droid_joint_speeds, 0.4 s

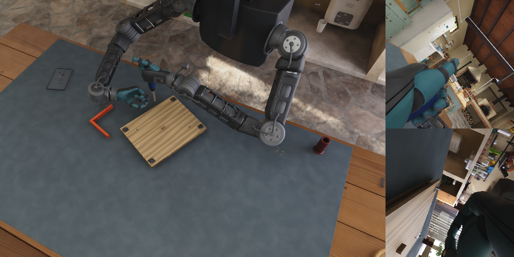R joints 32 50 -44 84 -48 104 -4, 407 -198 110, 1 97 -25, -100 1 -3, 0, tips 18 40 106, 19 52 108, 7 44 67, -10 41 60. L joints 46 19 -68 116 51 -16 92, 348 -223 342, -47 -88 6, -88 47 -4, 0, tips 65 -96 79, 22 -36 72, 5 -36 73, -11 -34 71. Torso joints 306. Base. Camera 940 442 1172, -44 -32 -84, -58 81 0

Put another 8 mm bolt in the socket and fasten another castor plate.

[-0.05, -0.01, -0.01, 0.17, 0.11, -0.09, 0.18, 1.00, 0.000, 0.000, 0.000, 0.000, 0.000, 0.000, 0.000, 0.000, 0.000, 0.000, 0.000, 0.000, 0.00, 0.00, 0.00, 0.00, 0.00, 0.00, 0.00, 1.00, 0.000, 0.000, 0.000, 0.000, 0.000, 0.000, 0.000, 0.000, 0.000, 0.000, 0.000, 0.000, 0.000, 0.000, 0.000, 0.000]
